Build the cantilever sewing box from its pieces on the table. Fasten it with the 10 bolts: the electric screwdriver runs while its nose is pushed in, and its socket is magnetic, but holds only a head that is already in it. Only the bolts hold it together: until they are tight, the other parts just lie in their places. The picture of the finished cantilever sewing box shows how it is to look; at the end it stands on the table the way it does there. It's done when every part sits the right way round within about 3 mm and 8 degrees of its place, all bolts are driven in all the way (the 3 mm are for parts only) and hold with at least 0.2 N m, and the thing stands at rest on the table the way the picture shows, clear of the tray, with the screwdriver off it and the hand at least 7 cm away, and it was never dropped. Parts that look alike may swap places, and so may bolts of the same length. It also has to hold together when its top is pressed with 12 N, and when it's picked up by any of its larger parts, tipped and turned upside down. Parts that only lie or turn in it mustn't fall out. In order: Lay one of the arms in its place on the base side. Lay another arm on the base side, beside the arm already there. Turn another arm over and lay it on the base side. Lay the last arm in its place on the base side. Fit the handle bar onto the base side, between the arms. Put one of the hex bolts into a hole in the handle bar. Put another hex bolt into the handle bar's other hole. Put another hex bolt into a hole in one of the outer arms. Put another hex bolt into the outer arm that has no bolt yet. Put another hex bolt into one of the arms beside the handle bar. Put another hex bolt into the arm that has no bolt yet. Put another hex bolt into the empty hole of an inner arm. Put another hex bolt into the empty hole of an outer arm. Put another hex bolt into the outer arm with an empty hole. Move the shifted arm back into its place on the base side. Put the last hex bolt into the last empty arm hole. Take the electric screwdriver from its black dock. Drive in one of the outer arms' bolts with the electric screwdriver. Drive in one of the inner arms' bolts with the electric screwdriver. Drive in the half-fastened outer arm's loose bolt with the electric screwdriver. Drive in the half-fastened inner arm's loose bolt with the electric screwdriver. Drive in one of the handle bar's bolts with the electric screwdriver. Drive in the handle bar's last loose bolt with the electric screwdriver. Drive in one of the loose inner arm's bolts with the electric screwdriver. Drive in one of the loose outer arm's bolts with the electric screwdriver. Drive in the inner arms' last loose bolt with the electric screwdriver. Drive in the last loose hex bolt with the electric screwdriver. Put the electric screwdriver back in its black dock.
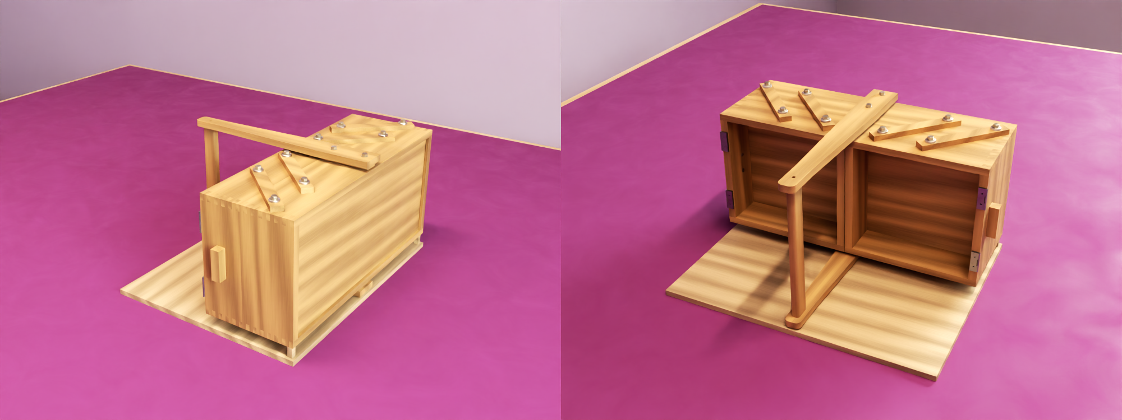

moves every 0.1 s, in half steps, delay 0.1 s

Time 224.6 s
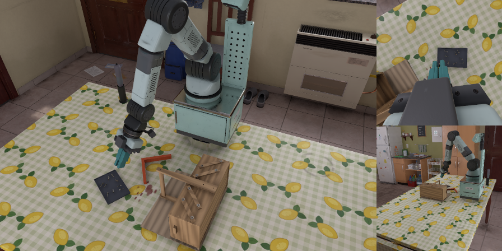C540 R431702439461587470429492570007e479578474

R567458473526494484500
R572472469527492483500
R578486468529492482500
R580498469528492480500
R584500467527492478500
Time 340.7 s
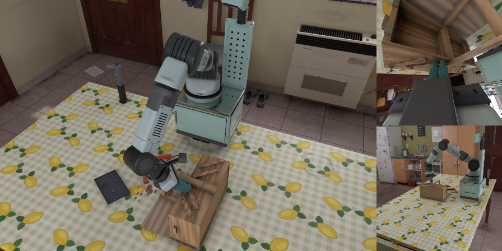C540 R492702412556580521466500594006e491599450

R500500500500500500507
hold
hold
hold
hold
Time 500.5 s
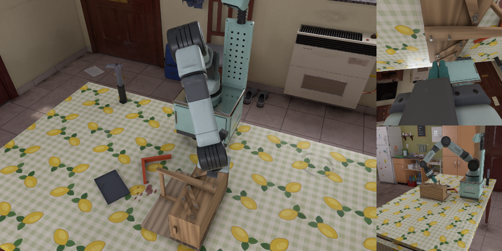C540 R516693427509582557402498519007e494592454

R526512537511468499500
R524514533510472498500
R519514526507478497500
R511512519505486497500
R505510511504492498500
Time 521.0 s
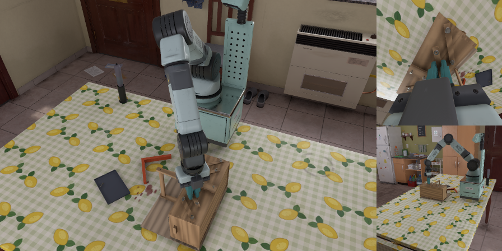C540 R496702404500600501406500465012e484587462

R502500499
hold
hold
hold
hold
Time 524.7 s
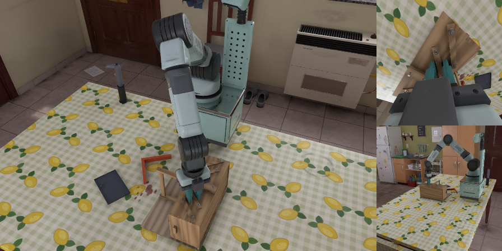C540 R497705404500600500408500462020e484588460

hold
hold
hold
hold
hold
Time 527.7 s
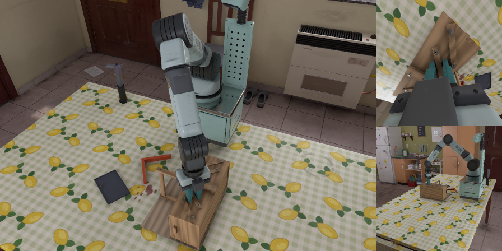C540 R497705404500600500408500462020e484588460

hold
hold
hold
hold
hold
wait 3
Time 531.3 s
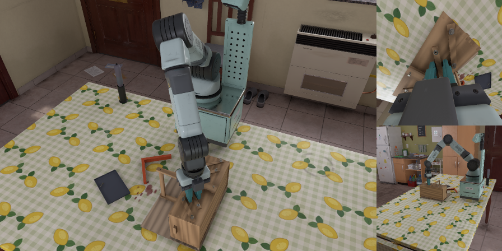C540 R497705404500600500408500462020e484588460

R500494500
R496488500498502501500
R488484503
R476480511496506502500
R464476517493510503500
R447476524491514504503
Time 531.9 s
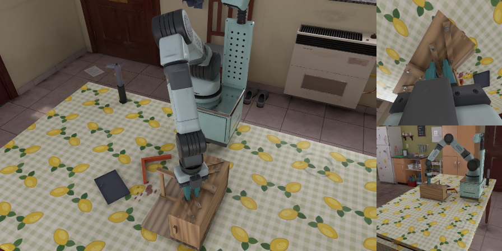C540 R494702405499600499407499464020e483586463

R432476534488518503500
R421478539486522504497
R416480542485522505500
R413482541485522505492
R411482541482524504500
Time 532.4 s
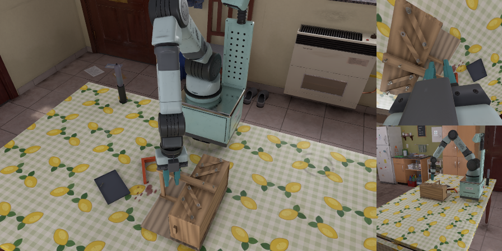C540 R476696414494599488402492480017e481577475

R409486542482524504500
R409490542484522503500
R411496541484522503500
R411498541483522501500
R416502542482522500503
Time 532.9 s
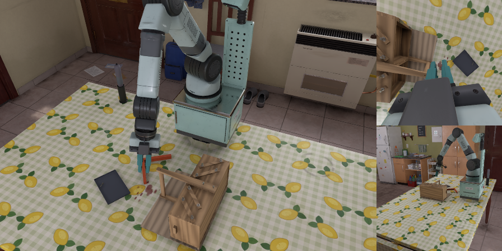C540 R452693425487596475401488503015e476572487

R414506542482522500500
R414518542482522500500
R417528539483520501495
R425540533485518500500
R430550530484516499500
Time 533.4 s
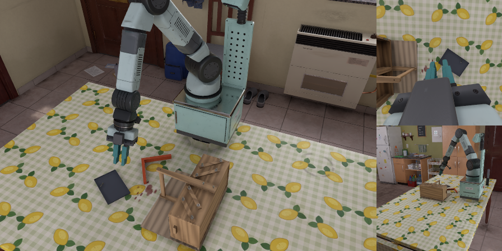C540 R430696436482591462403490524017e463574496

R438562529486514498500
R445572528487512500500
R448580526488512499500
R450580521488512499500e438570496
R452582520490510498500
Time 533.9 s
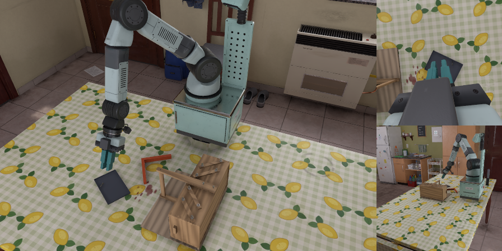C540 R414713443478586454407496537013e445588498

R460578519491508500500
R466572518493508499500
R476556511496506500500
R485538507496504500500
R494526505
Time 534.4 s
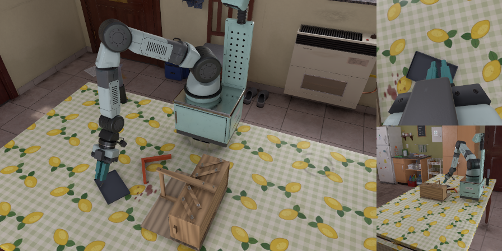C540 R404733447475583450410500544013e431606499

R497512504
R500504500
hold
hold
hold
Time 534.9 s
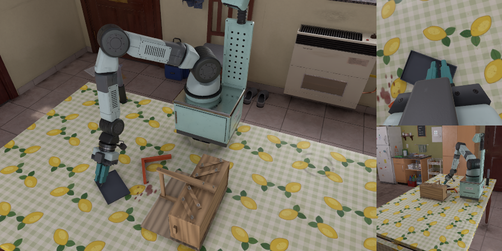C540 R403736448475582449410500545013e429610499

hold
hold
hold
hold
hold
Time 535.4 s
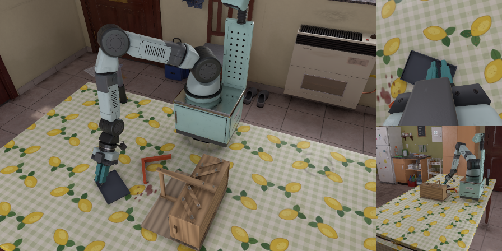C540 R403736448475582449411500545013e429610499

hold
hold
hold
hold
hold
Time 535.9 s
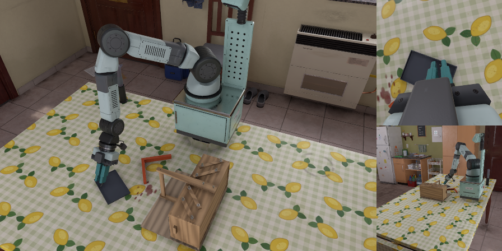C540 R403736448475582449411500545013e429610499

hold
hold
hold
hold
hold
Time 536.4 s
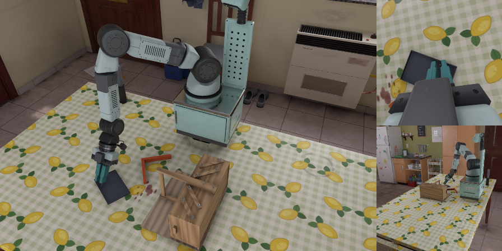C540 R403736448475582449411500545013e429610499

hold
hold
hold
hold
hold
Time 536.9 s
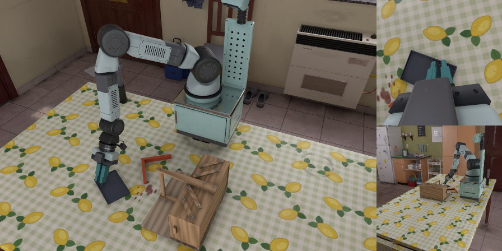C540 R403736448475582449411500545013e429610499

hold
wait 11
R500502500
R500508500
R500514500
R500518500500498500500
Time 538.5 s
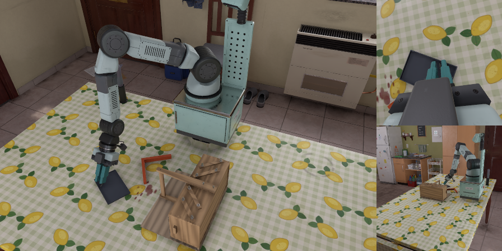C540 R403737448475582449410500545013e429611499

R501520502
R500516500
R500510500
hold
hold
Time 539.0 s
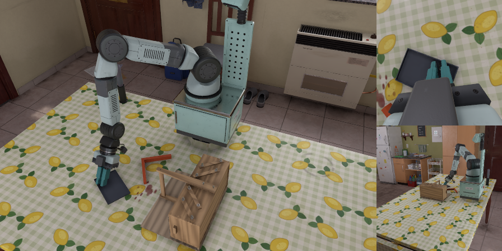C540 R403741448475582448410500544013e428614498

R500502500500500500487
hold
hold
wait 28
R502498499
R502492499
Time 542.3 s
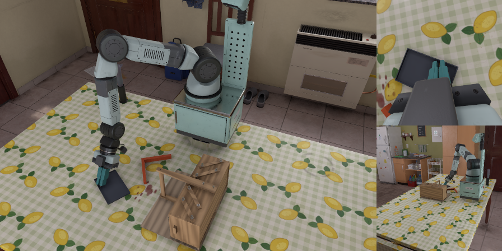C540 R403741448475582448410500544007e428614498

R504482498502500499500
R507470497503502496500
R513454490504502494500
R519438484503502492500
R528428480506504489500
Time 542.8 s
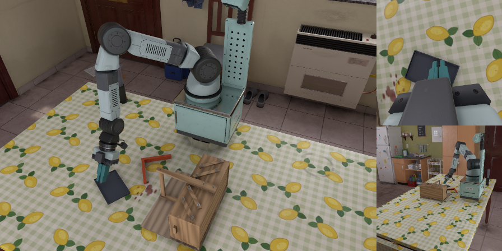C540 R405733447477584450411502545007e431608499

R536422479508506485500
R541418474509506482500
R545416473509508482500
R546418472509508481500
R550422470510508480500
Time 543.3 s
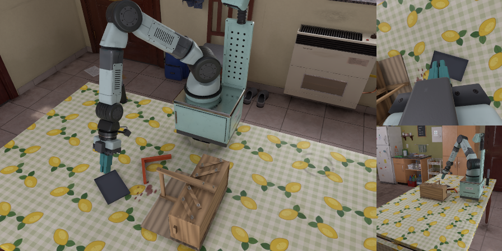C540 R416712440486590458414511551007e441591502

R555430468512510479500
R562442462514510478500
R567454460517510475500
R569466459519512474500
R574476455519514474500
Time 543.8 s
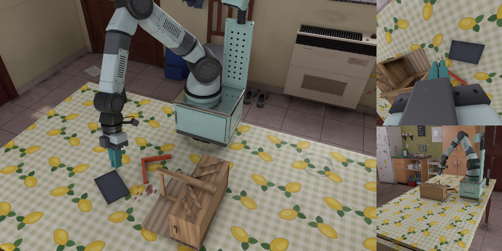C540 R432696431502596471423520560007e451581502

R571488454519514474500
R573496453520514473500
R574500455523514474500
R575502456524514476500
R577502457522514476500
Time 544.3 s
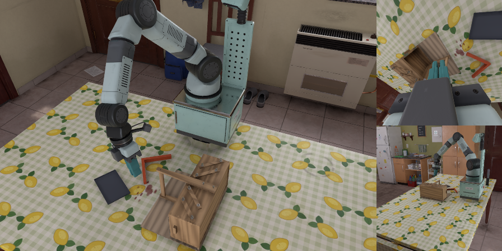C540 R451693419522597488437524574007e454584489

R579504457524514476500
R575504456524514476500e500544443
R574508455525512477500
R577512453525512477500
R578512455526512479500
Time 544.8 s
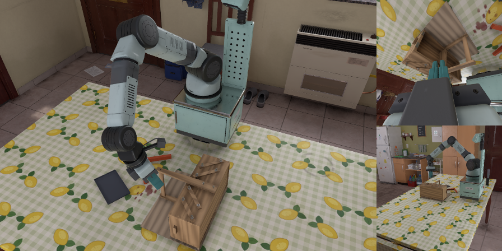C540 R471694408542591505451517586007e456594473

R578508455527514478500
R571506458526512481500
R563508460523510483500
R549508468518508487500
R536508477513506490500
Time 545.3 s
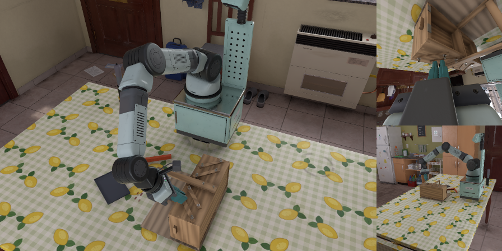C540 R490697396558579520463504593007e461609457

R521506484508504494500
R509506491505502496500
R505504496
R502504499
hold
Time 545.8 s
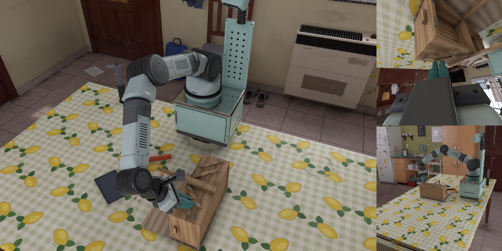C540 R494698393562575523465500594007e463616452

hold
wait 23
R503502501
R508504503
R516506506
R524508509
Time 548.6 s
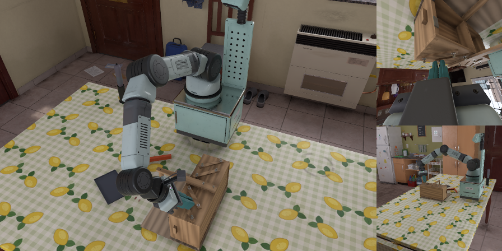C540 R494699394562575523465500594007e463616452

R524510509
R516508506
R508506503
R503506501e494506501
hold
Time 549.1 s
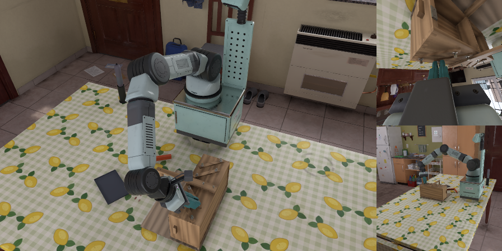C540 R499701395562575523465500594007e464615452

R497504499
hold
R500502500
R501502502
hold
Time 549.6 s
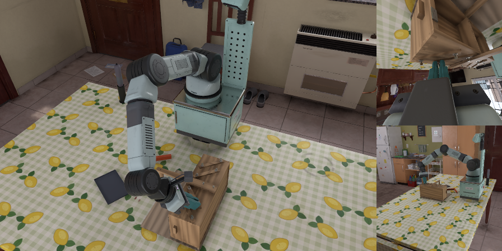C540 R499701395562575523465500594007e463616452

R499502503
R498504501
hold
R498504501
hold
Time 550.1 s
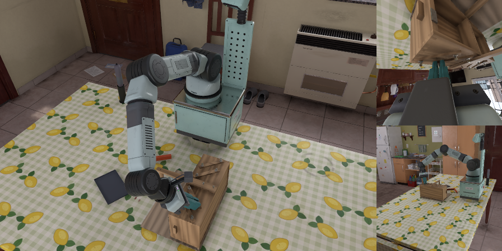C540 R499702395562575523465501594007e463616452

hold
hold
R500500500501500502514
R500500500501500502507
R500500500
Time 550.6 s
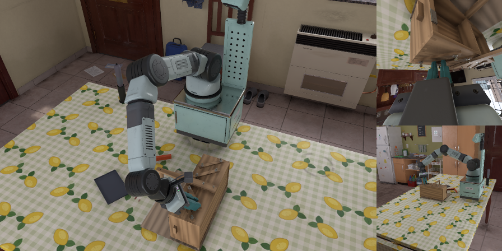C540 R499702395561575523465500594019e463616452

hold
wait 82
R500498500
R500494500
R495488503
R485484505
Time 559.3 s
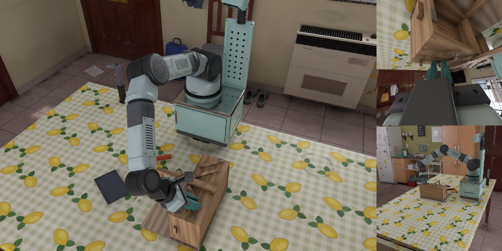C540 R499702396561576523465500594014e464615452

R469484510501502502500
R452482516500502504500
R436482523501504506504
R420488531502504508500
R412492539502504508500
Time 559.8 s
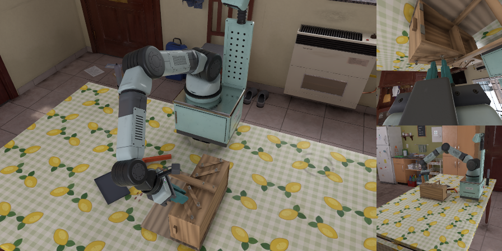C540 R487697400559578522467498595018e460611456

R408494549502504508500
R412494557500504509503
R415494564500504509500e468472550
R420492570502504508504
R425492577502504508500
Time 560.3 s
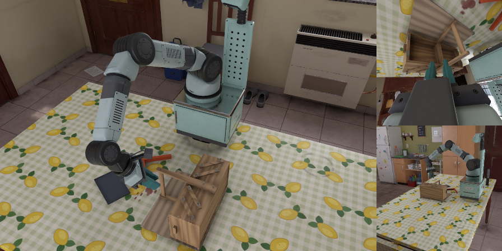C540 R464696414554582520471496596025e453604467

R433492578500504509504
R438492580500506509500
R446494583502506508504
R450492587502504508500
R453490593501504511504e496460562
